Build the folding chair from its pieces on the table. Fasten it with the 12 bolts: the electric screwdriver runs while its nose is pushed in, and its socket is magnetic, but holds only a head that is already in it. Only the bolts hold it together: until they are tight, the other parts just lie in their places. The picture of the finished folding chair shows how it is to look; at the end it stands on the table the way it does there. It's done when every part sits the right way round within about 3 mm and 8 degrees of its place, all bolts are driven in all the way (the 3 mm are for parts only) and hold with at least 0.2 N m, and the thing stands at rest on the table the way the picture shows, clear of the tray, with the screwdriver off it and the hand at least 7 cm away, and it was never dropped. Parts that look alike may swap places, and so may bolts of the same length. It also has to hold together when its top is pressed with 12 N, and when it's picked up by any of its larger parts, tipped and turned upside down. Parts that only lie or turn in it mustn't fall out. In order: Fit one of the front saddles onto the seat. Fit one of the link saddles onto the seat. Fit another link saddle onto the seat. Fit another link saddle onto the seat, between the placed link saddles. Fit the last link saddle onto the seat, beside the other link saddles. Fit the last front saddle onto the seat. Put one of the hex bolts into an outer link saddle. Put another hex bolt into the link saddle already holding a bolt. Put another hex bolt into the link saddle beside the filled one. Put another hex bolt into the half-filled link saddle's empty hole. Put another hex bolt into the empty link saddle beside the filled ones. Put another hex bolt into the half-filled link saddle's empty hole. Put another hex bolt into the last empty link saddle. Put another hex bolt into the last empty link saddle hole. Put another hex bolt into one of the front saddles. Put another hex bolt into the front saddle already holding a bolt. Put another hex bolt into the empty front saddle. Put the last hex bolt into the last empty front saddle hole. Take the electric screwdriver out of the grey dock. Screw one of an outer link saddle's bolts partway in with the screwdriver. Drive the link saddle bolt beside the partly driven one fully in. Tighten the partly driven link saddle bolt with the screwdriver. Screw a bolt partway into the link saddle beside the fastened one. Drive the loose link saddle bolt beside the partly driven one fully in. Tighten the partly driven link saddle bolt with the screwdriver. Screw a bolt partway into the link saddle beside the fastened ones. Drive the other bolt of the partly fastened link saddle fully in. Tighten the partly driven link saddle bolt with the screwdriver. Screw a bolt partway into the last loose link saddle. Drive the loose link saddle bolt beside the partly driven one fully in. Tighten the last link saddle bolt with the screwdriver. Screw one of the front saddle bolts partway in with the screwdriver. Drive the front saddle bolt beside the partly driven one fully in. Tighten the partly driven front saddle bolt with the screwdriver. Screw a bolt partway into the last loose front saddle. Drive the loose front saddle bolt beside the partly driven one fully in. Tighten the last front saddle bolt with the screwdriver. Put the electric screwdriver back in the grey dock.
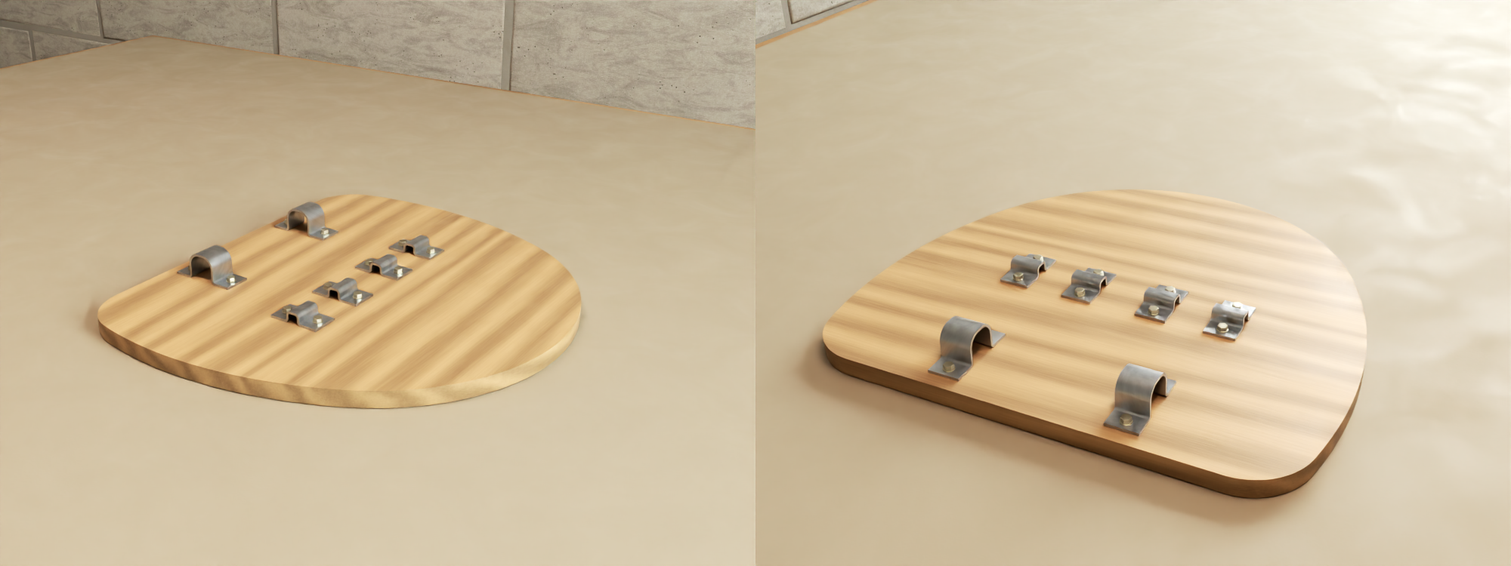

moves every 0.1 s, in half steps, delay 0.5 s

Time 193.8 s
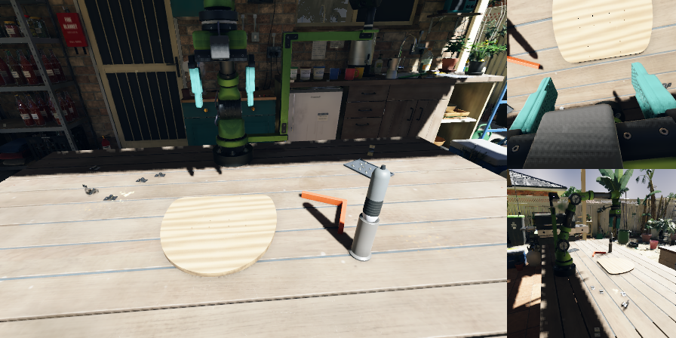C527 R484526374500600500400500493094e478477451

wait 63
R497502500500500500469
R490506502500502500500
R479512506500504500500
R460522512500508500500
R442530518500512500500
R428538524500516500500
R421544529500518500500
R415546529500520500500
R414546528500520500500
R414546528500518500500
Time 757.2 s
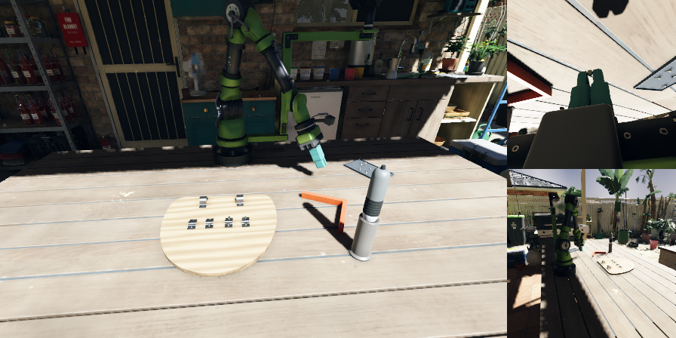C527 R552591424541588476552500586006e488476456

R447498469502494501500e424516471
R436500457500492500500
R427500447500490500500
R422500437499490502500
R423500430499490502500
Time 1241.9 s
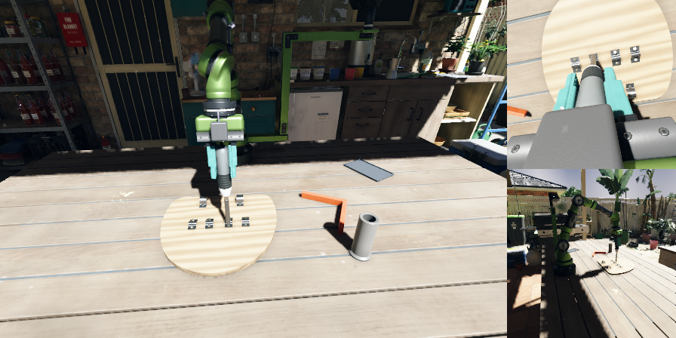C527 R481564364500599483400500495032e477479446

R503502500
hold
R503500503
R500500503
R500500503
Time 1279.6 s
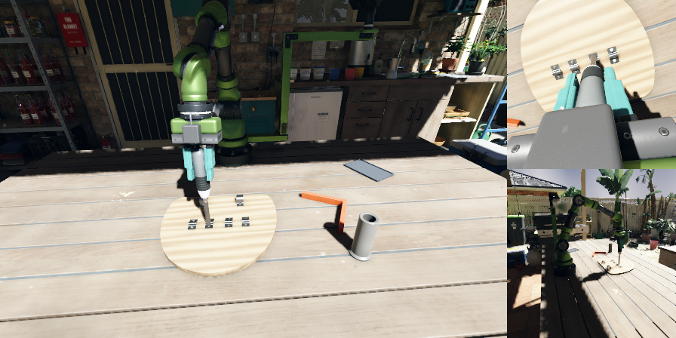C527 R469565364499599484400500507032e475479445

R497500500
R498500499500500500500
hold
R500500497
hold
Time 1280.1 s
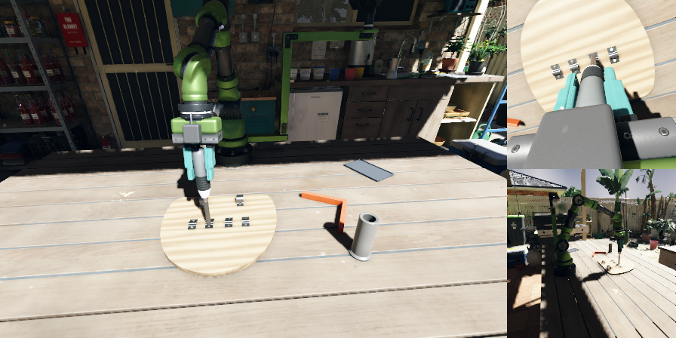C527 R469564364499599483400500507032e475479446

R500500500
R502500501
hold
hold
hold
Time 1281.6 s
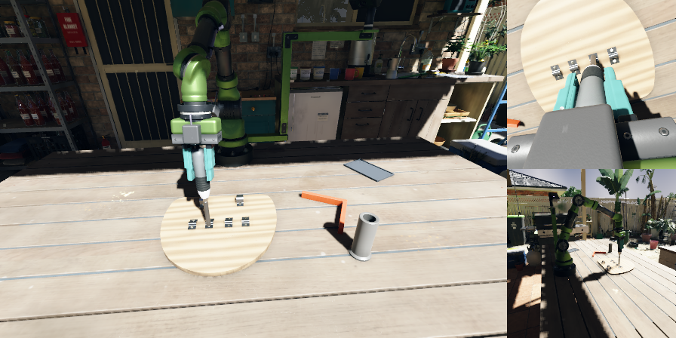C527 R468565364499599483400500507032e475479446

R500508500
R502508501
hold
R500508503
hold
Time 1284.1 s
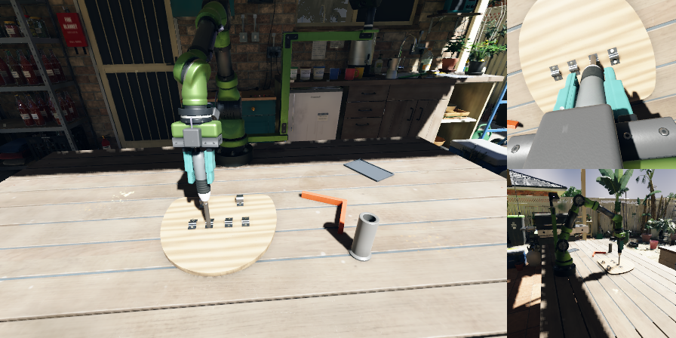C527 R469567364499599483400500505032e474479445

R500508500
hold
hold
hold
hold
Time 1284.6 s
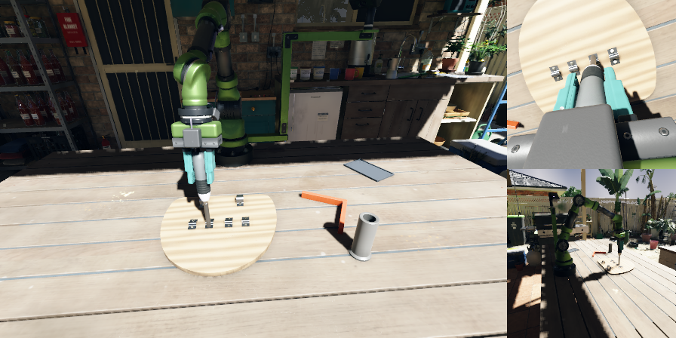C527 R468567364499599483400500507032e475479445

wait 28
R499504502500496500500
R499500502500494500500
R499498502500494500500
R502496501500494500500
R502492501500494500500
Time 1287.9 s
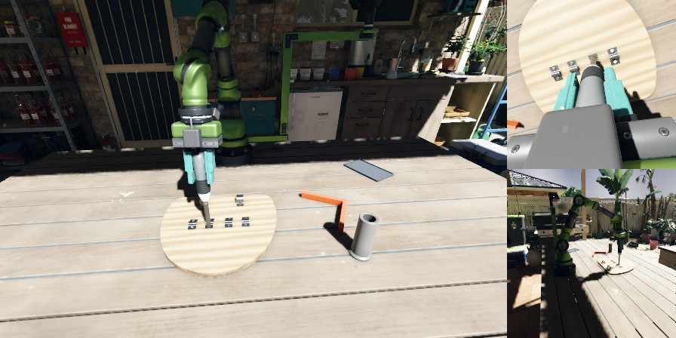C527 R469567364499599483400500507032e475479445

R500488500500494500500
R500480500
R498478499
R498486499
R499494502
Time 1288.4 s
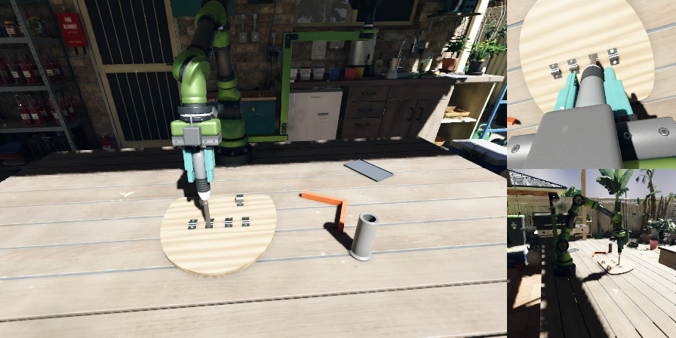C527 R469565364500598483400500501032e474479446

hold
R500498500
hold
hold
R497498500
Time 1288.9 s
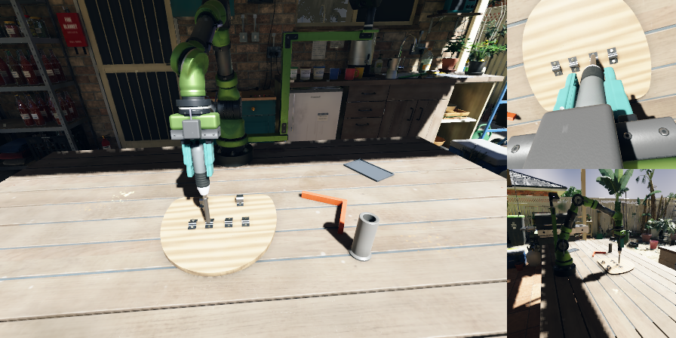C527 R468562364500599483400500500032e474478447

R486498501502506501500
R470498500502514501500
R456498499500520500500
R448500499500524500500
R462502498502518501500
R482506500502508501500
R496504499500502500500
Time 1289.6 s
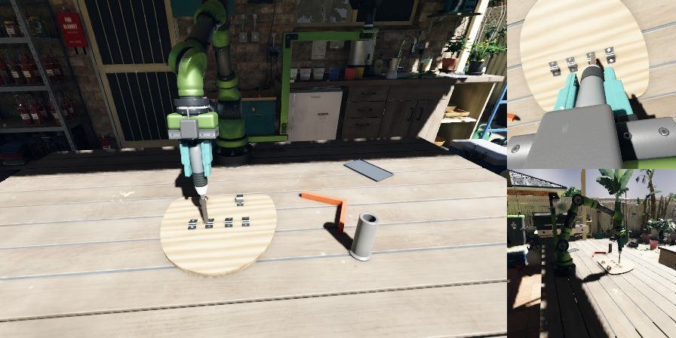C527 R464562364499599484400500507032e474478446

hold
R500498500
hold
hold
hold
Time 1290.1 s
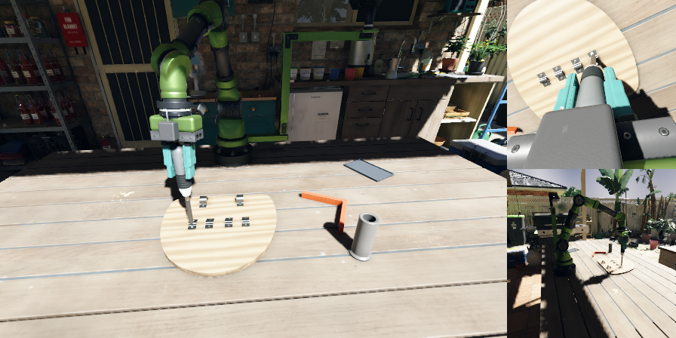C527 R457563364497599484401499517032e472479445

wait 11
R500500500
R500504497
R500506497
R500504497
R500504500
R500504500
hold
R499504502500500500500
R499502502
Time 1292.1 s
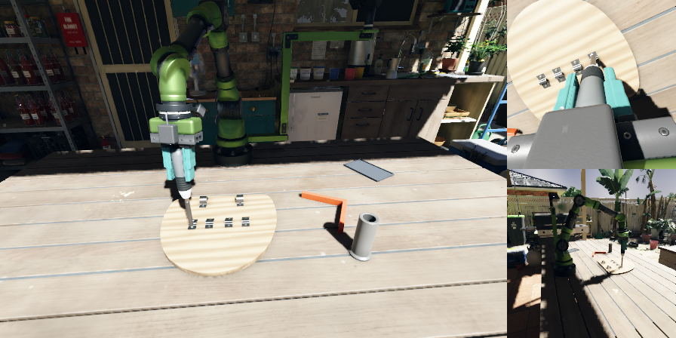C527 R457564363497599484401500517032e472479444

hold
hold
hold
hold
hold
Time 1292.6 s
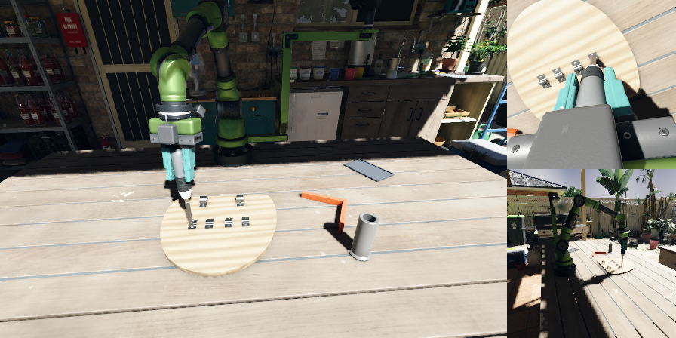C527 R457564364497599484401500517032e472479444

R500504500
R500506500
R499508502
R500510503
R499510502
R500508500
R500506497
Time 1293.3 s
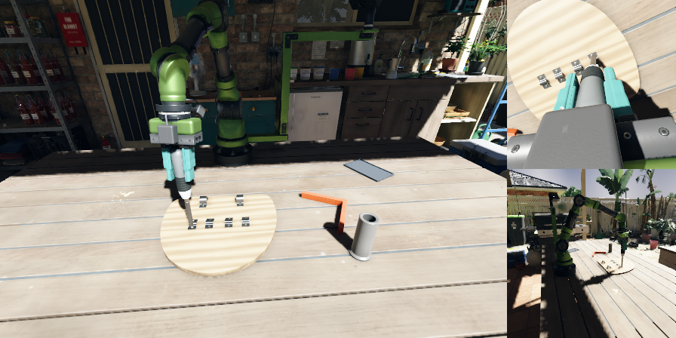C527 R457565364497599484401500517032e472479444

hold
R501508498
R502508501
R500506503
R499506504
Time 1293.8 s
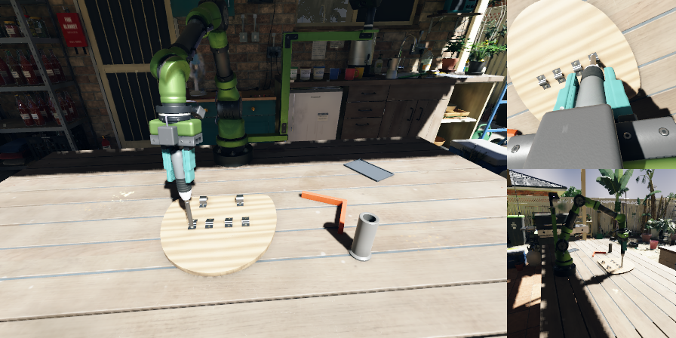C527 R457565363497599484401500517032e472480444

R498506506
R497502503
R499500502
hold
hold
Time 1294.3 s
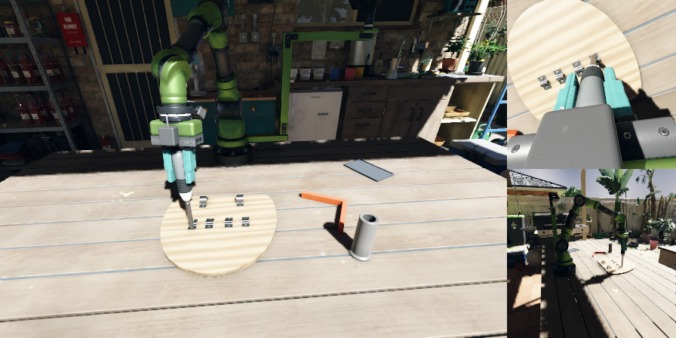C527 R458565363497599483401500517032e472480444

hold
hold
hold
hold
hold
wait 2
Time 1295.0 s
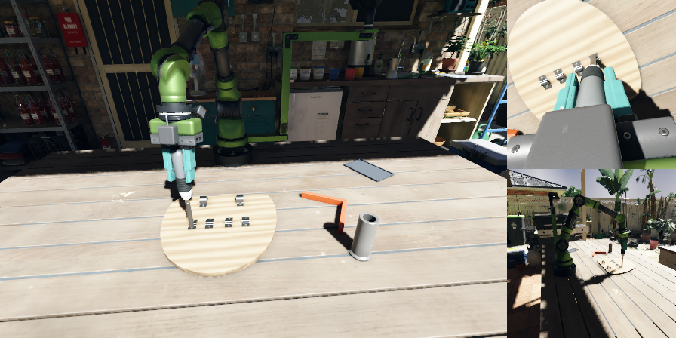C527 R458565363498599483401501517032e472479444

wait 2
R499504502
R505504491510500506500e514510475
R513504479518500513500
R518506473522500517500
R521508470522500517500
R521508470521500516500
R520510475519500514500
R512510484511500509500
R504510495
hold
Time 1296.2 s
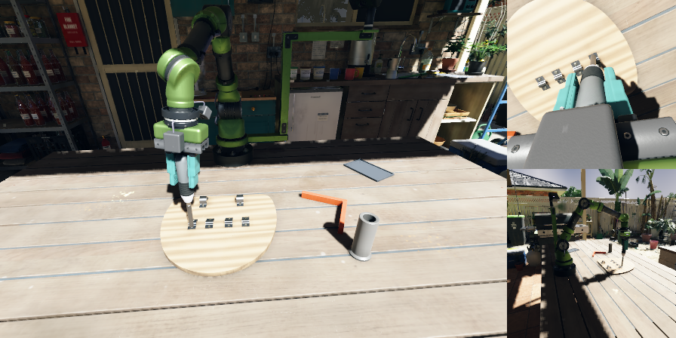C527 R461566358487599499402487516032e477485433

R502504501498500499500
R500504500
R499504502
R492498509491500492500
R486492519482500487500
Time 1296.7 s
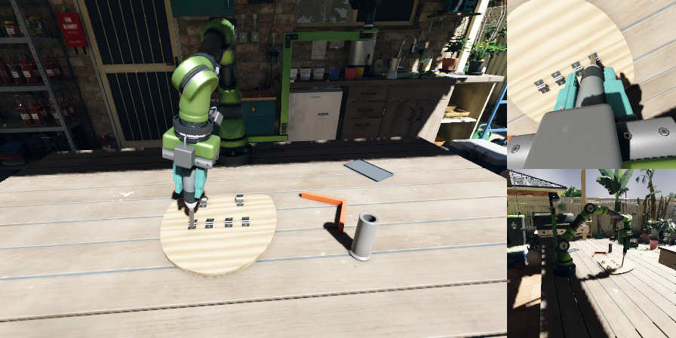C527 R464567355480598508403479515032e480491425

R482492527478500486500
R482494529478500486500
R479496530479500484500
R481498528481500486500
R487500518487500491500
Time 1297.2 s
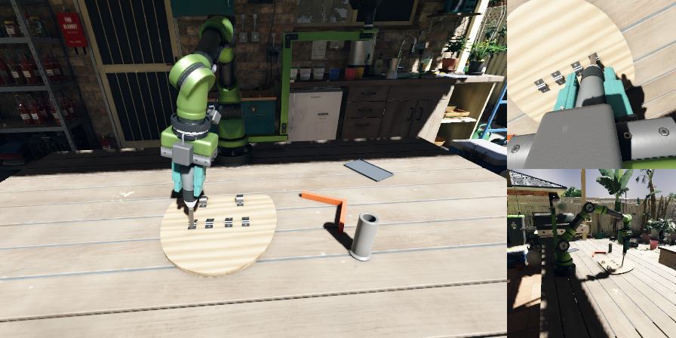C527 R462566357484599502403484516032e478487430

R496502507
hold
hold
hold
hold
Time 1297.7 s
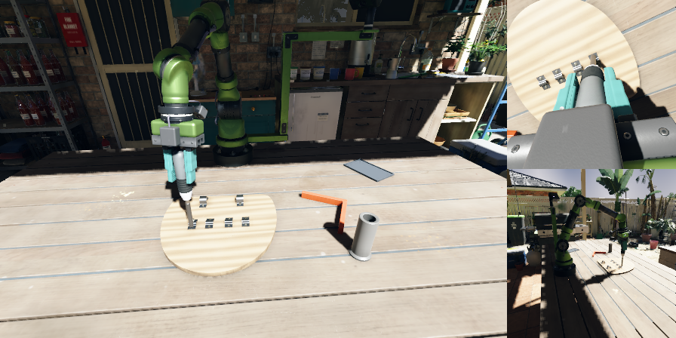C527 R457565364497599483401500517032e473479444

hold
hold
hold
hold
hold
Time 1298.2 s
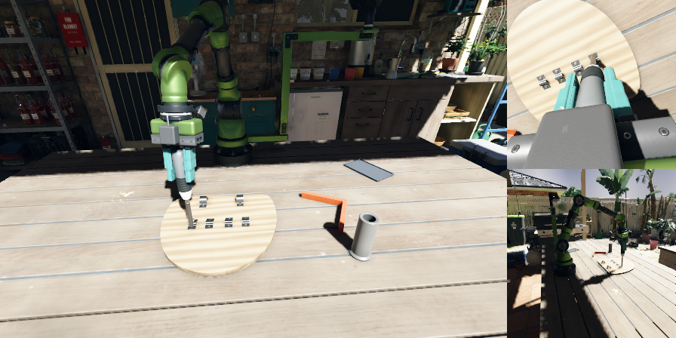C527 R458565364497598483401500517032e473479444

hold
R500504500
R498506499
R498510499
R497510500
hold
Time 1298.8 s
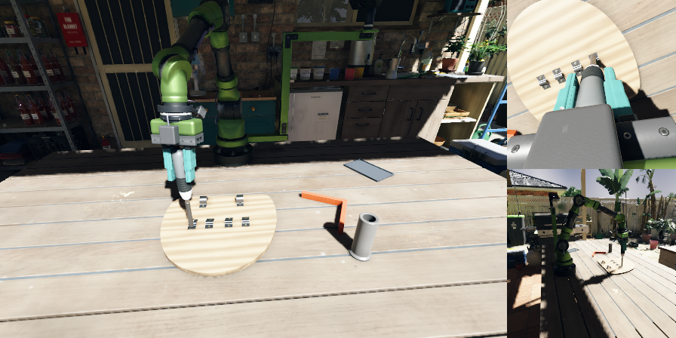C527 R458565364497599483401500517032e473479444

hold
hold
hold
hold
hold
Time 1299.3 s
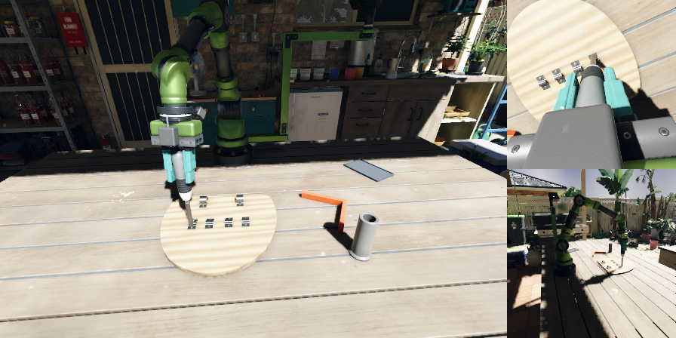C527 R457566364497599484401500517032e473479444

hold
hold
hold
R500502500
R500500500
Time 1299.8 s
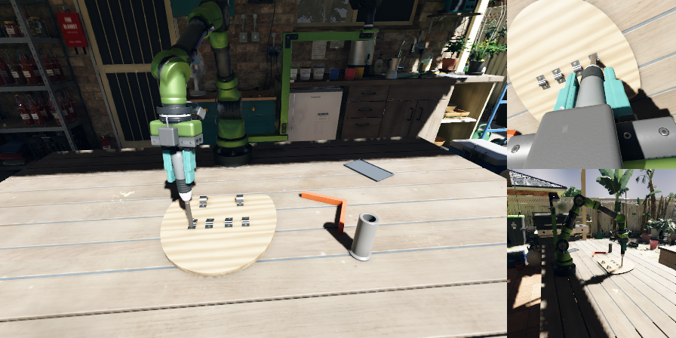C527 R457566364497599483401500517032e473479444

hold
hold
hold
hold
hold
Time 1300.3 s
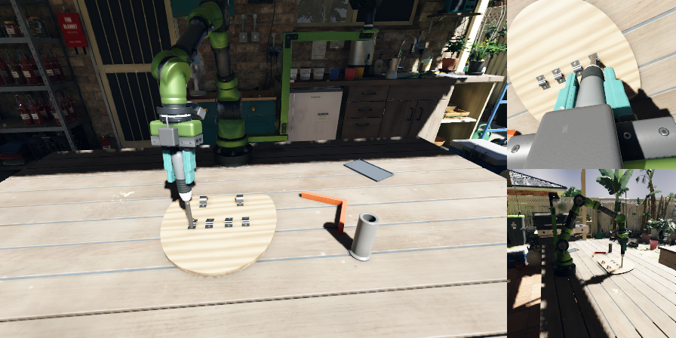C527 R457565364497599483401500517032e473479444

hold
R498502499501498498500
R498500499501496498500
R500498500502494501500
R500496500502494501500
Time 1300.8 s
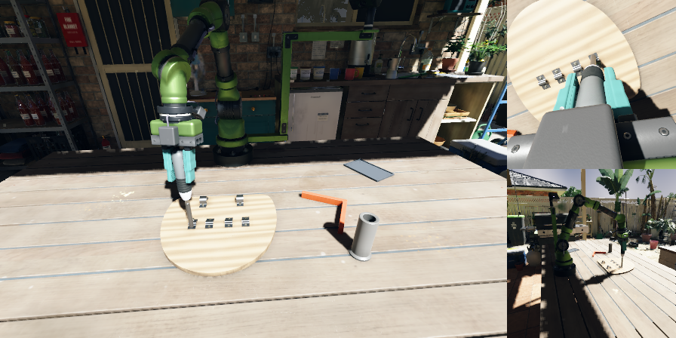C527 R457565364497599483401500517032e473479444

R500492500500494500500
R500488500500494500500
R501480498
R500478500
R500482500
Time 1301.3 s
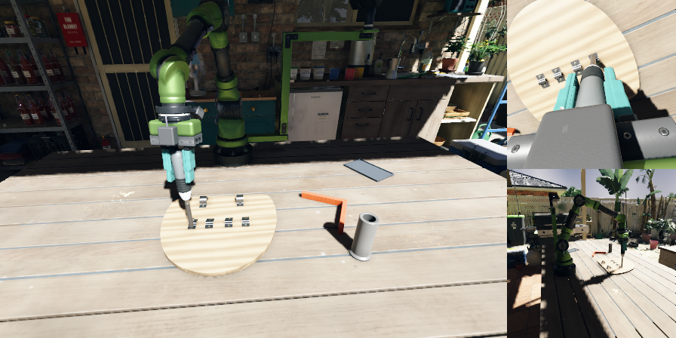C527 R457565364498599484401500514032e473479444

hold
hold
hold
hold
hold
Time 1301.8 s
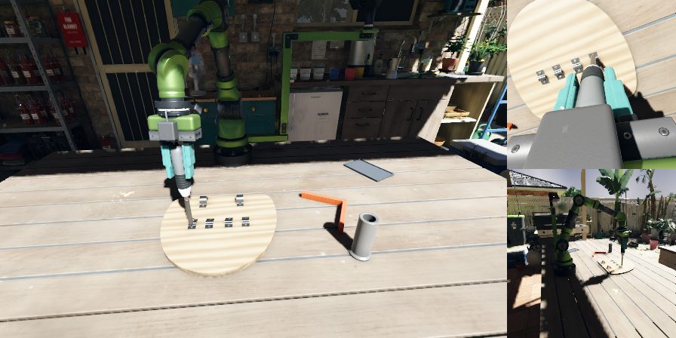C527 R457561364498599484401500511032e473479445

R500498506
R501500514500504500500
R499502523500508500500
R498504530502508501500
R497506527502508501500
R500508516
R500506506
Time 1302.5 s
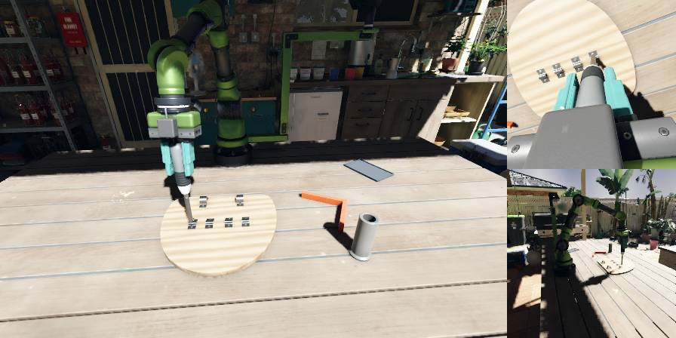C527 R457561365498599484401500512032e473478446

hold
hold
hold
hold
hold
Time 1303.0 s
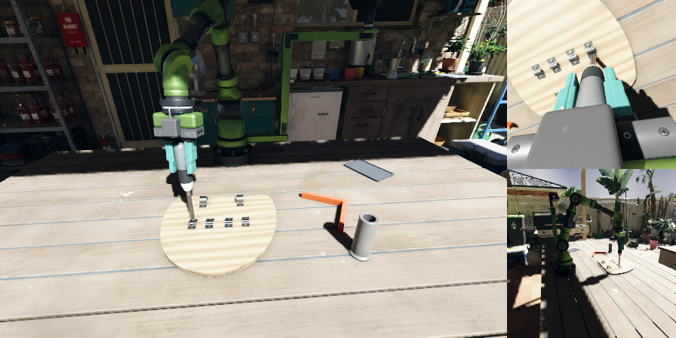C527 R457563370497599484401499517032e474477450

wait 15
R500500500
R500504500498500499500
R500506500
R500504500
R501504498
hold
R500502500
hold
hold
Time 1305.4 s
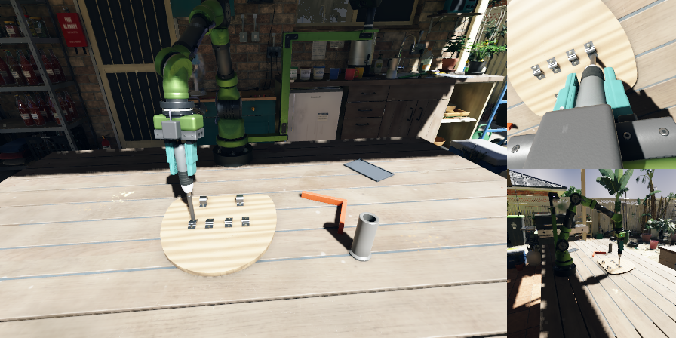C527 R457564370497599484401500517032e473477449

R500502500
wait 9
R500504500
R500506500
R500508500
hold
R500508500
hold
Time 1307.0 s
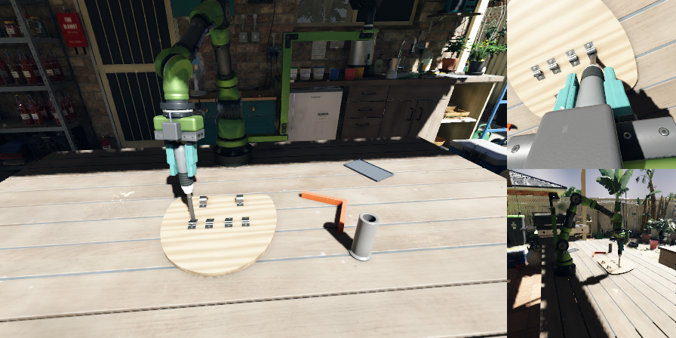C527 R457565370497599484401500517032e473477449

hold
hold
R500508500
hold
hold
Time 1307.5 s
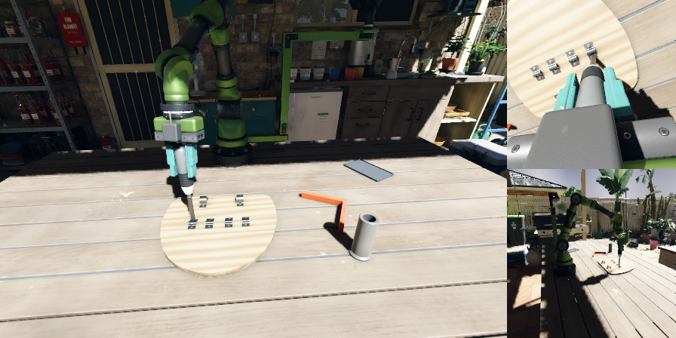C527 R457566370497599484401500517032e473477449

R500508500
hold
hold
hold
R500508500
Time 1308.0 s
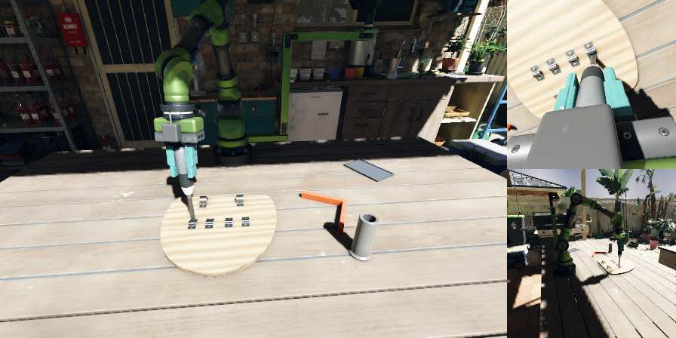C527 R457566370497599484401500517032e473477449

hold
hold
R500508500
hold
hold
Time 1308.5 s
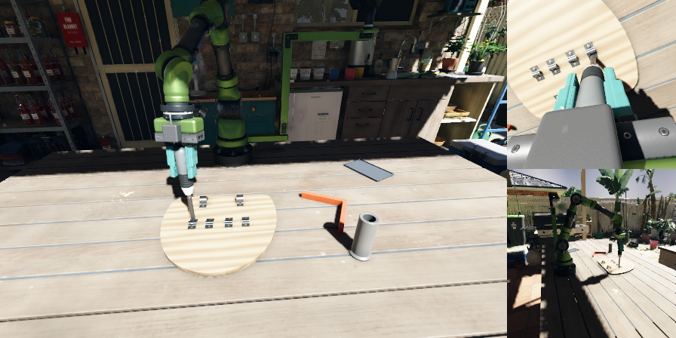C527 R457566370497599484401500517032e473477449

R500508500
hold
hold
R500508500
hold
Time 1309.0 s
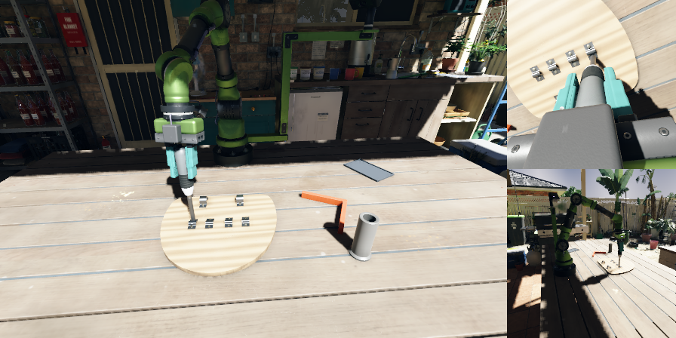C527 R457566370497599484401500517032e473478448

hold
R500508500
hold
hold
R500508500
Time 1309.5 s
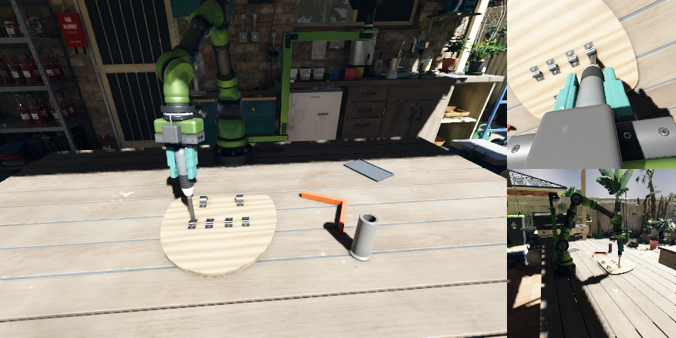C527 R457566370497599484401500517032e473478448

hold
hold
hold
hold
hold
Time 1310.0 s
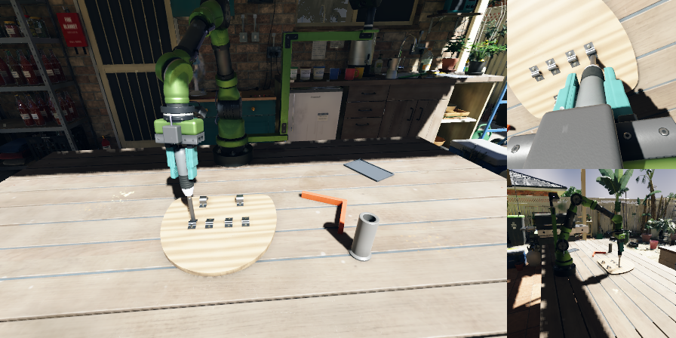C527 R457567370497599484401500516032e473478448

hold
hold
R500508500
hold
hold
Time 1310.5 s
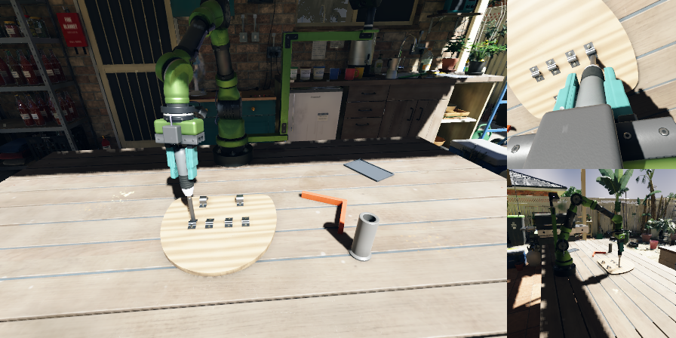C527 R457567370497599484401500517032e473478448

hold
hold
R500504500500498500500
R500500500500494500500
R500498500500492500500
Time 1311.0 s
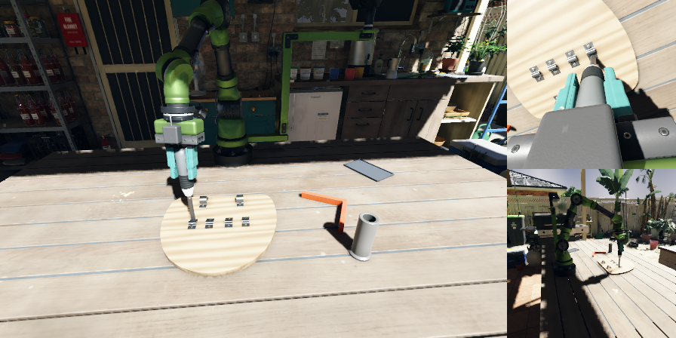C527 R457567370497599484401500517032e473478448

R500494500500492500500
R500492500500494500500
R500488500498496499500
R500480500
R500476500
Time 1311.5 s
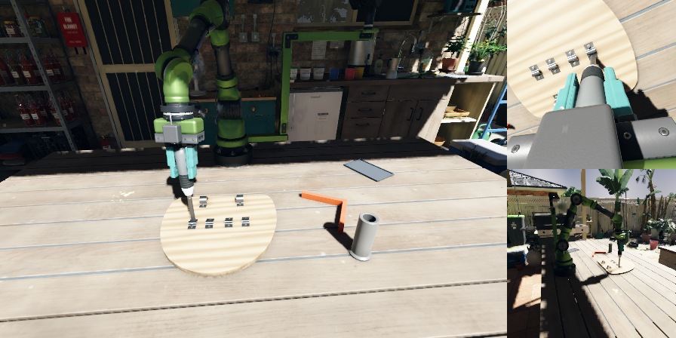C527 R457566370498599484401500513032e473478448

hold
R500494500
hold
hold
hold
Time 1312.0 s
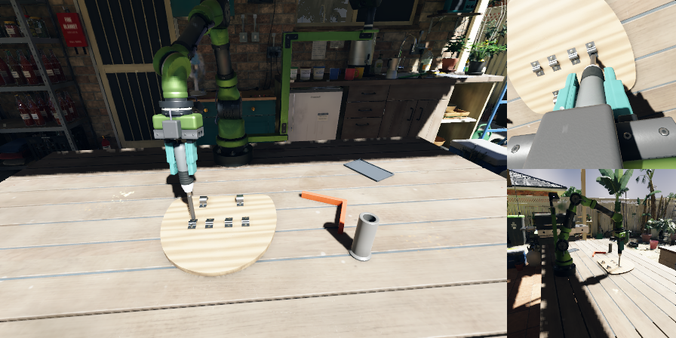C527 R457563370499599483401501510032e473477450

hold
R502500491502502501500
R503500481502506501500
R501500472500510500500
R500502470500510500500
R499502480
R499502492
R498502499
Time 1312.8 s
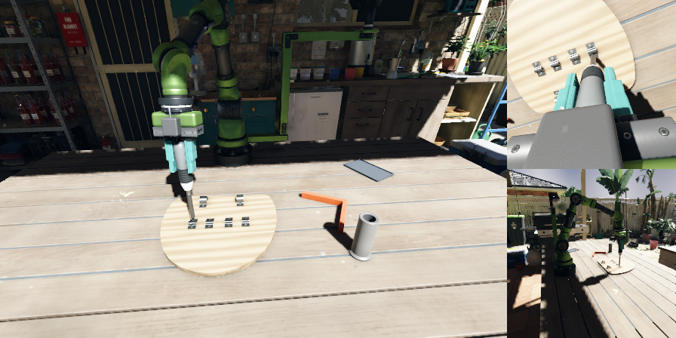C527 R458562368498599484401500512032e473478448

hold
hold
hold
R500498500
hold
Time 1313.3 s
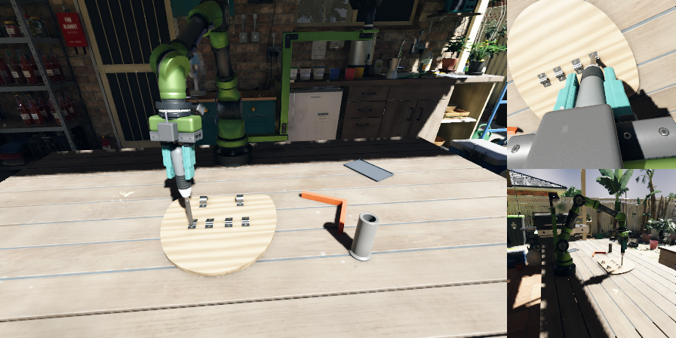C527 R457563364497599484401500517032e473479444

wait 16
R500500500
R500504500
R502506501
R502506501
R500504500
R500504497
hold
R503502500
R503500503
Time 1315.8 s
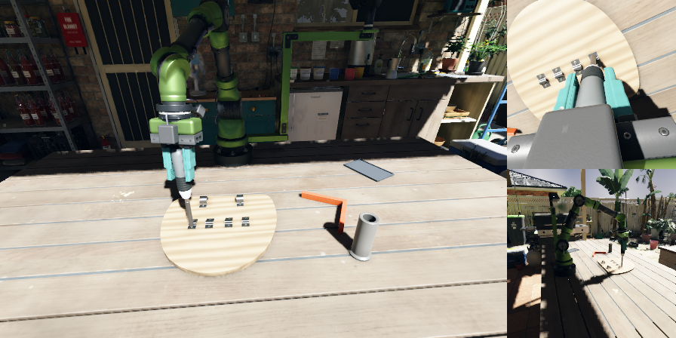C527 R457565364497599484401500516032e473479444

R502500504
hold
R497500503
hold
R497500500
